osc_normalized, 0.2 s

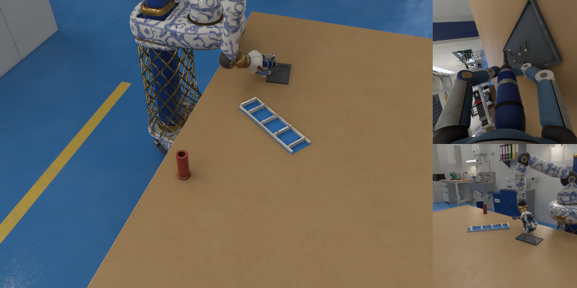R 383 -79 56, 53 74 -43, -65 2 -76, 20, tips 0 -17 145, 19 12 145, -12 8 146. Base. Camera 663 -1561 1056, -24 67 -71, 94 33 -1

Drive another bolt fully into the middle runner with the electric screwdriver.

[0.001, 0.000, 0.005, 0.122, 0.162, -0.092, 0.75, 0.000, 0.000, 0.000, 0.000, 0.000, 0.000, 0.000, 0.000, 0.000, 0.000, 0.000, 0.000]
